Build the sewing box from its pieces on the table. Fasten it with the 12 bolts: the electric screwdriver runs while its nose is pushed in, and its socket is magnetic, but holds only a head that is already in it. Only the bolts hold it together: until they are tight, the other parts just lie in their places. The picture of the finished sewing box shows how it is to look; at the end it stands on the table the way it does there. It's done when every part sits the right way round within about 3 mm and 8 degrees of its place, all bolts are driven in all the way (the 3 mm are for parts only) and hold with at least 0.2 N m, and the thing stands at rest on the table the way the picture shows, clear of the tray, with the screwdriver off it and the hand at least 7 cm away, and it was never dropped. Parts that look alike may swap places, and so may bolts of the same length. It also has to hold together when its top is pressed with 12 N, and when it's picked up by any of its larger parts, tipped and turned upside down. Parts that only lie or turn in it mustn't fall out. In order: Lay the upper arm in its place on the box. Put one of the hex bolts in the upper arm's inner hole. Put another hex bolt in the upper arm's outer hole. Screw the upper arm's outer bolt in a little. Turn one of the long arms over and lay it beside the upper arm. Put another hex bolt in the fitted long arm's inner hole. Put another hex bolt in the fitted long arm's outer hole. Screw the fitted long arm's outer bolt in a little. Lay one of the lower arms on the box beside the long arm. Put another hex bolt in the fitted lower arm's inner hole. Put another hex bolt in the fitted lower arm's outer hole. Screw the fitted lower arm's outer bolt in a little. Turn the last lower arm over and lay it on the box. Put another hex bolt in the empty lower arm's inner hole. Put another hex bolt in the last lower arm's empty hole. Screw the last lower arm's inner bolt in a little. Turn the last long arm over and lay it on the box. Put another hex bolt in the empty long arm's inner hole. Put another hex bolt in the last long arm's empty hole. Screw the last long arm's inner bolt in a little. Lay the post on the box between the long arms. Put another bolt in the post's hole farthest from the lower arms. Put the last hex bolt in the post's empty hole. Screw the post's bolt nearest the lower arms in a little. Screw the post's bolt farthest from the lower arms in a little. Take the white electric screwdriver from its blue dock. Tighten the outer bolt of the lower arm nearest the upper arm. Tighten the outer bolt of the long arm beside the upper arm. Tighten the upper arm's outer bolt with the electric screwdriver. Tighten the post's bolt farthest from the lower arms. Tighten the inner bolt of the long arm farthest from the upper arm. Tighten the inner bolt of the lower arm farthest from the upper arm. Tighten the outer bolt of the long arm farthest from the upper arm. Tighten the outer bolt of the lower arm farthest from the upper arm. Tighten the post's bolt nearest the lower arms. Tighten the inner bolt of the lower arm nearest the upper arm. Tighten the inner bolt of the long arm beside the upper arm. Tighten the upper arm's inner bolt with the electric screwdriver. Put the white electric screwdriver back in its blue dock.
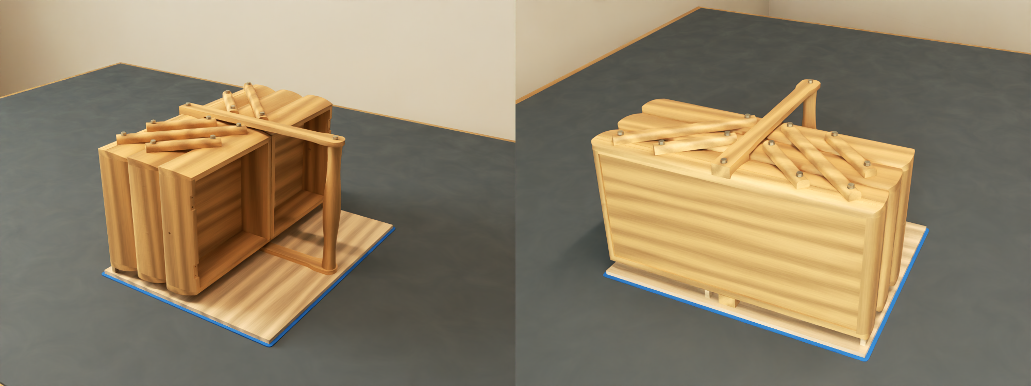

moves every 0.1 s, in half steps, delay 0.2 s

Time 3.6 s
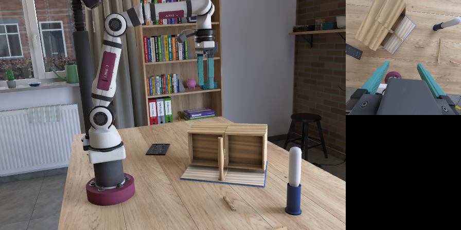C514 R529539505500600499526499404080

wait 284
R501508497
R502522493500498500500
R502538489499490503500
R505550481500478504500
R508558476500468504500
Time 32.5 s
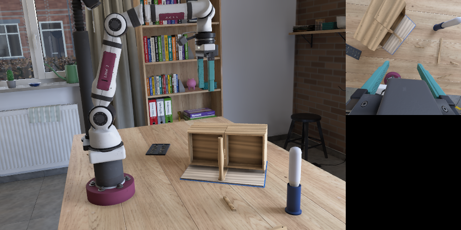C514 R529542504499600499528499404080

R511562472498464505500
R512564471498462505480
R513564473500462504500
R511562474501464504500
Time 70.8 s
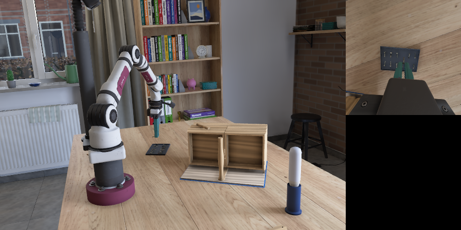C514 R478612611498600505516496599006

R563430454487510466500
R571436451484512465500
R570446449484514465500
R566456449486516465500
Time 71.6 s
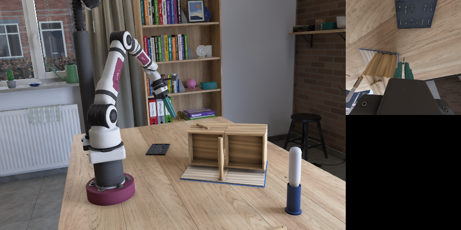C514 R502585592541590487529501596006

R557476448482516466500
R556480446484516465500
R554484445482514466500
R552486447482514466500
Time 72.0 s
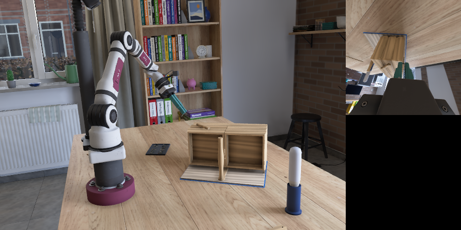C514 R512580583556578474539503592006

R552490447482512466500
R552494447481510467500
R551496448481508467500
R546496452481506467500
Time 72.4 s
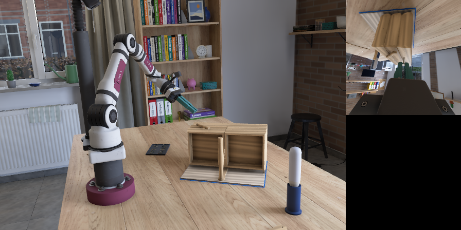C514 R524576572569560459549503587006

R537500458482504471500
R528506468484502476500
R519512477487500484500
R512514487492498490500
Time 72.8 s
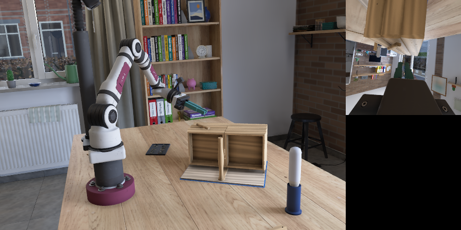C514 R534576561578537449554503584006

R506510493
hold
hold
hold
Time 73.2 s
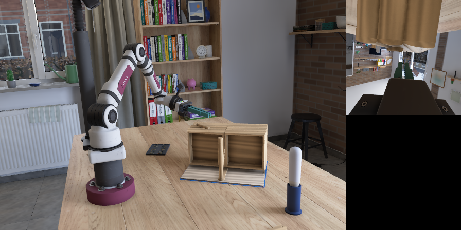C514 R537578557581524447554503584006

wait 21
R496500491
R494502472499502498500
R491502461
R488502459
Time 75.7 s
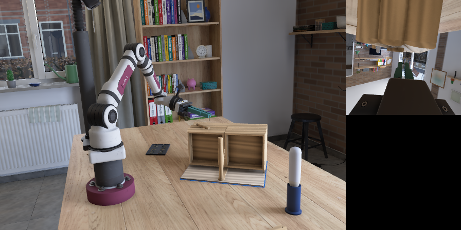C514 R537578556581524447554503584006

R489502468
R492502475
R497502482
R499506487
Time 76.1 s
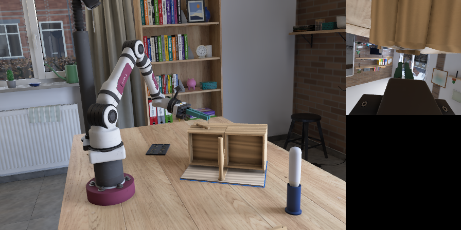C514 R535578549582523447554503584006

R499510492
R498510494
R499508496
hold
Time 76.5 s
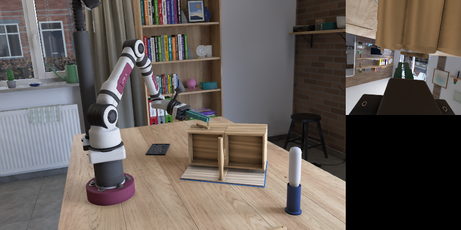C514 R535579546581523446554503584006

R499502498
R499504498
R500504500
R501506502
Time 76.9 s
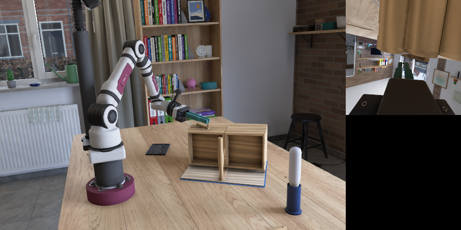C514 R534581545581523446554503584006

hold
hold
hold
hold
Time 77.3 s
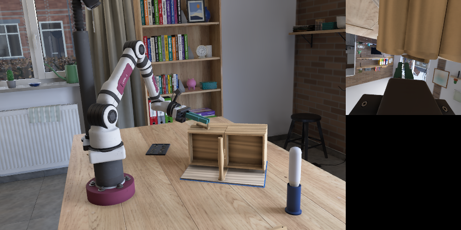C514 R534581545581522446555503584006

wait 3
R500504500
hold
R499504503
hold
R498502501
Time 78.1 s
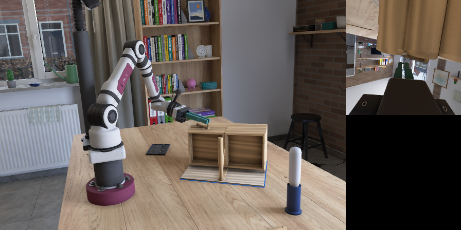C514 R534581545581523446555503584006

hold
R497504499
R499504498
R502504499499500503500
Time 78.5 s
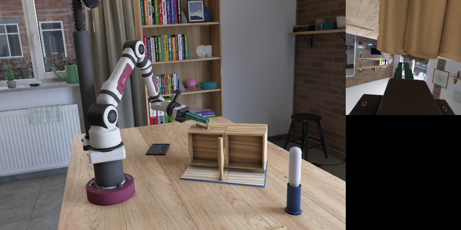C514 R534581545581523446554503584006

hold
R503504501
hold
R501504502
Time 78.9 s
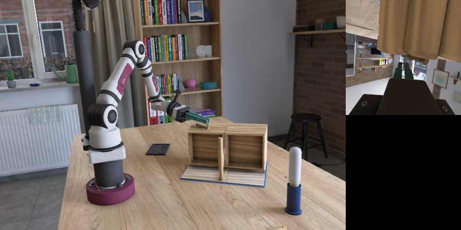C514 R534581545581523446554504584006

R499504503
hold
R498504501
R498506501
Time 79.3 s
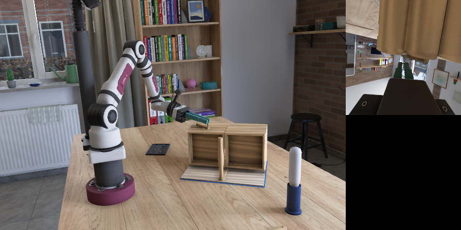C514 R534581545581522446555504584006

R500508500
hold
hold
hold
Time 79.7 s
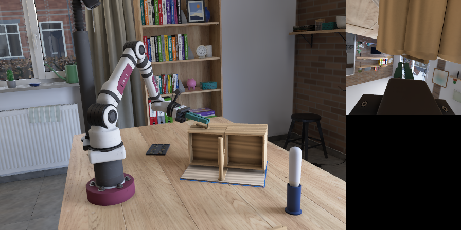C514 R534581545581522446554504584006

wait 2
R499506498
R499504498
R499502498
R497502497
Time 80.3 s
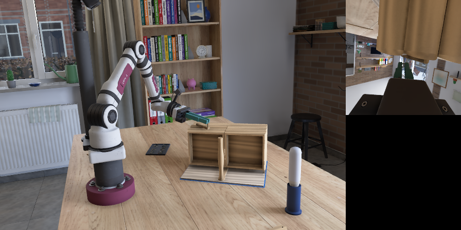C514 R534581545581522446554504584006

R499502496
R503502497
R504502500
R503502503
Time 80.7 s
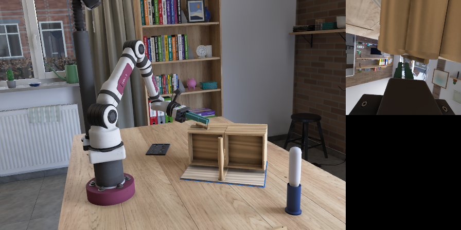C514 R534581545581523447554504584006

R500502506
R498502505
R497502503
R496500501
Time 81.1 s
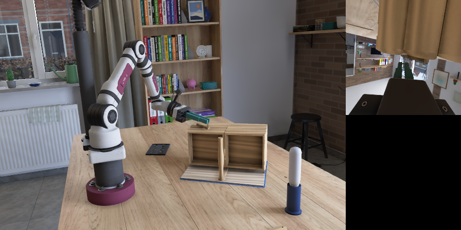C514 R534581546581523446554504584006

R496500500
R496500495
R500500494
R502500495
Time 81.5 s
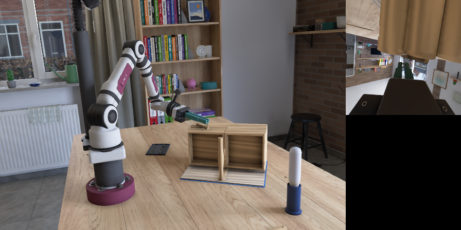C514 R534581546581523446554504584006

R503502497
R503504501
hold
hold
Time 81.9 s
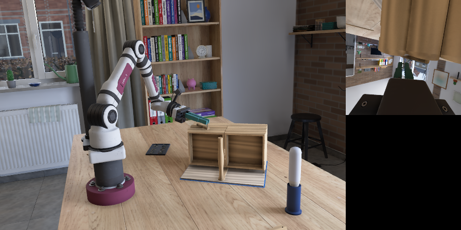C514 R534582545581523446554504584006

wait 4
R501502502
R501504502
R501506502
R498506501
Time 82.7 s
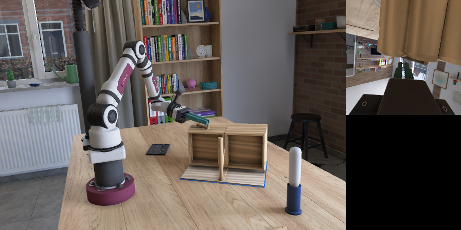C514 R534582545581523446554504584006

R498506501
R500506500
R500504500
R498502501
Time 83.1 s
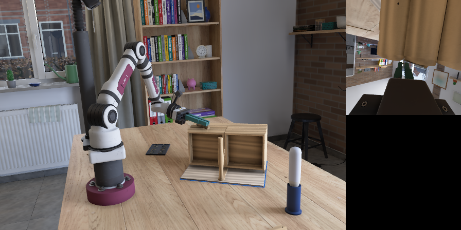C514 R534583545581523446554504584006

hold
R501502497
R501502497
R497502499
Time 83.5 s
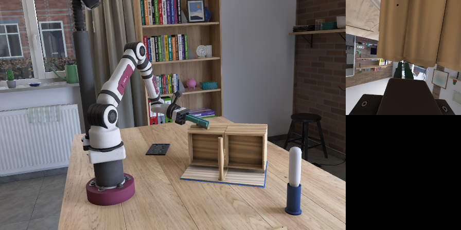C514 R534584546581523447554504584006

hold
R501502502
R500502500
hold
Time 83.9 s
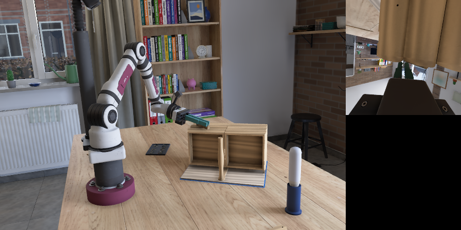C514 R534584546581523447554504584006

R497502499
hold
hold
hold
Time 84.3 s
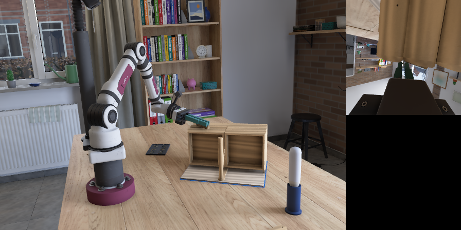C514 R534584546581523447554504584006

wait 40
R499502498501500502514
R499500498501500502506
hold
hold
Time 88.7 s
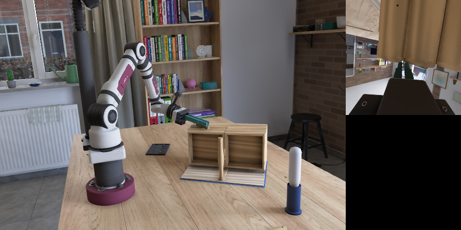C514 R534584545581523447554504584011

R500498500
R501496502
R501492502
R499480503503502501500
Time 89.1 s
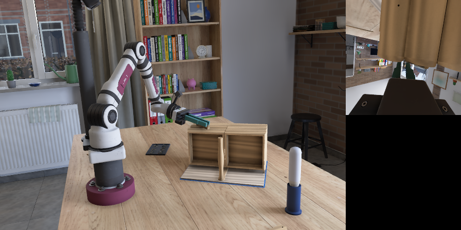C514 R534584545581524447554504584012

R493472505507502506500
R485472517512502515500
R477476528517502521500
R469482542519498527500
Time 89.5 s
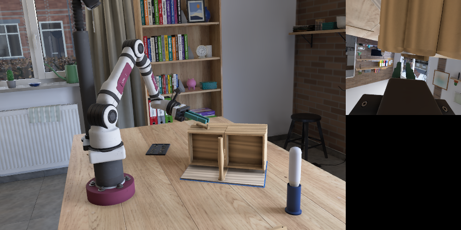C514 R533580546580526447555503584012

R463490549518494529506
R462496551518492529500
R462502551518492529500
R460506552518490529500
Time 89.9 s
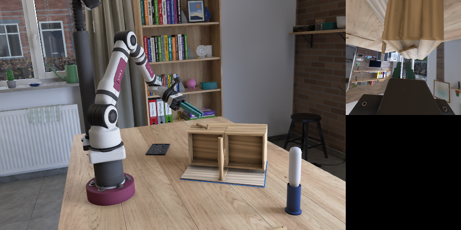C514 R527576554574547452553502585012

R458510551517486532500
R456512547517484532500
R454514546516484530500
R452518549515484528500
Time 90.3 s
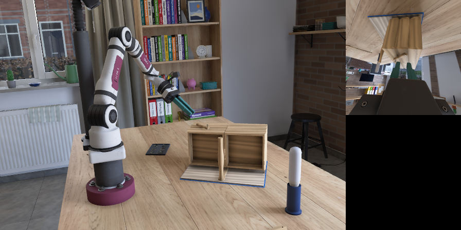C514 R518577565565567464546502589018

R451524551514484531500
R451528549514484531500
R451532549514482531500
R450536548514482531500
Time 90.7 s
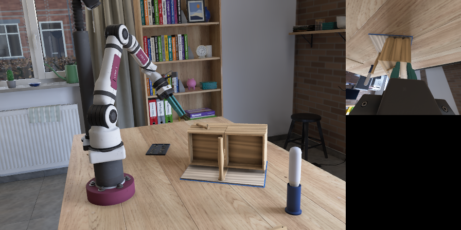C514 R510580574554581478537501593018

R448542548512482532500
R446550549512482532500
R447560546512484532500
R451574540510486531500
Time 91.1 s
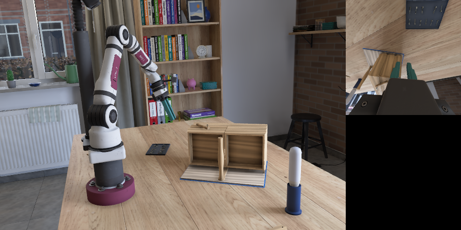C514 R499587584537593491525499597018

R457584534507488529500
R468590528505492528500
R478592520501496525500
R487586510499500520500
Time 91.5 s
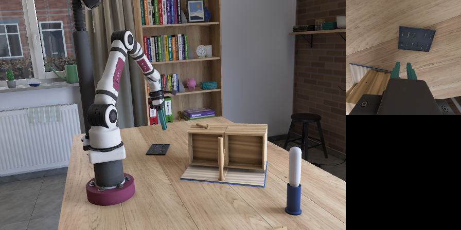C514 R487602594514599501514497599018

R494574502499502513500
R499556498
R501538497499502503500
R502520499
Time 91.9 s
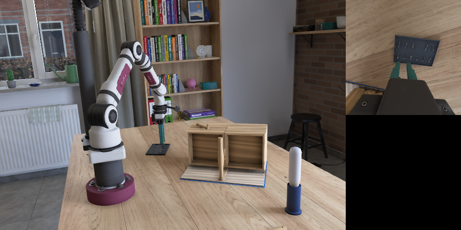C514 R484620597500600501513499599018

R502508499501500502500
hold
hold
hold
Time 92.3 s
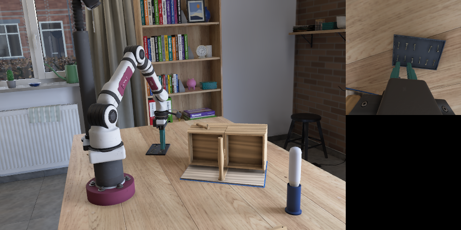C514 R484625597498600500514500599018

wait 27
R501506502500500500492
R500516504
R500520504500498500500
R500518504
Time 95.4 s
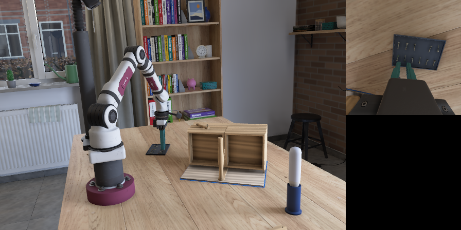C514 R485626597498600500513500599010

R501512504
R501510502
R501506502
hold
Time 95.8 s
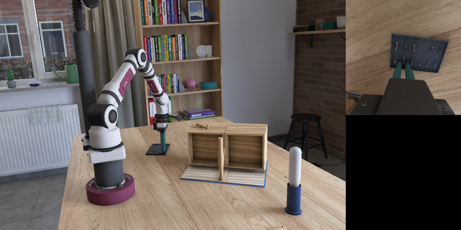C514 R485629598498600500513500599010

R500500500
R500500500500500500490
hold
hold
hold
